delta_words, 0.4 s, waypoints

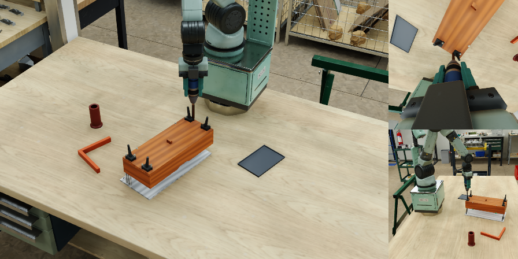R -2 1001 1526, 0 100 0, -100 0 -3, 37. Camera 1239, 0 61 80, 100 0 0

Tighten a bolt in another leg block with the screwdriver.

R down 2 away 1 tipaway 0 close 10
